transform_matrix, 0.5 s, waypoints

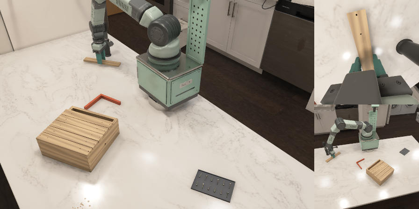R 88 -541 27, 0 0 -100, -81 -58 0, 37. Camera 762 914 913, -48 -62 -62, -79 61 0
matrix: 0.585 -0.811 0.004 0.088 -0.811 -0.585 0.002 -0.541 0.001 -0.004 -1.000 0.027; gripper: 0.037

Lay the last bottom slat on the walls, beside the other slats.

matrix: 0.565 -0.824 0.039 0.197 -0.824 -0.566 -0.012 -0.403 0.032 -0.025 -0.999 0.111; gripper: 0.027
